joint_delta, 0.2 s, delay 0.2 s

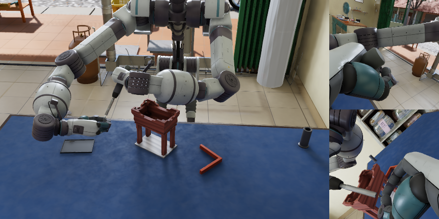R joints 92 40 -63 52 141 -106 -18, 725 -270 979, -85 42 -31, 45 89 -5, 0, tips 25 50 133, 28 66 134, 9 55 86. L joints 92 6 -58 79 124 -97 -20, 545 -194 1070, -73 9 -68, 31 93 -21, 0, tips 48 -80 126, 30 -52 80, 8 -50 80. Torso joints 435. Base. Camera 1868 71 1803, -83 -7 -55, -8 100 0

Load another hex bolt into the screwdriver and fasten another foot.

R502502499503500498510501t500502499i501497498m500500500 L501501500503498501498500t496492494i502495490m499497495 B500500500
